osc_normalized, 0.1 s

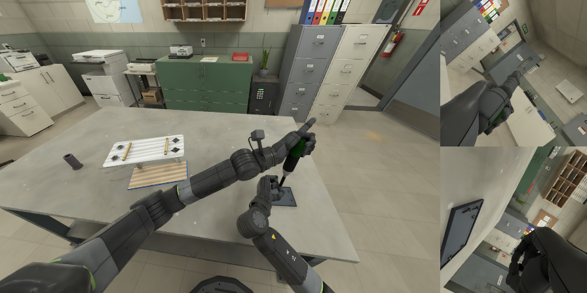R 461 -180 883, 41 -89 -21, 91 42 0, 0, tips 18 41 106, 19 54 107, 6 44 68, -10 41 61, -21 40 55. L 443 -231 1107, -24 -97 7, -96 23 -12, 0, tips 65 -95 80, 22 -41 77, 5 -39 77, -11 -36 75, -29 -44 76. Base. Head 7 38. Camera 105 10 1375, 75 10 -65, 13 -99 -1

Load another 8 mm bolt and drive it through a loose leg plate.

[0.000, 0.000, 0.000, 0.000, 0.000, 0.000, 1.00, 0.000, 0.000, 0.000, 0.000, 0.000, 0.000, 0.000, 0.000, 0.000, 0.000, 0.000, 0.000, 0.000, 0.000, 0.000, 0.002, 0.002, 0.006, 0.000, 0.000, 0.000, 0.99, 0.000, 0.000, 0.000, 0.000, 0.000, 0.000, 0.000, 0.000, 0.000, 0.000, 0.000, 0.000, 0.000, 0.000, 0.000, 0.000, 0.000, 0.000, 0.000, 0.000]
